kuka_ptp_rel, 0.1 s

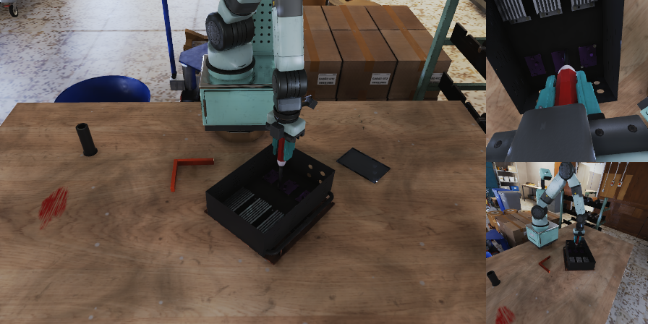R joints -34 30 -12 127 15 24 53, 344 120 172, 0 0 -100, -69 -73 0, 27. Camera 1176 1 897, -74 1 -67, 1 100 0

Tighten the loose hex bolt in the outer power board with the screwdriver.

PTP_REL {A1 -0.06, A2 -0.03, A3 -0.03, A4 -0.03, A5 -0.01, A6 0.06, A7 0.05}
GRIP(0.1)
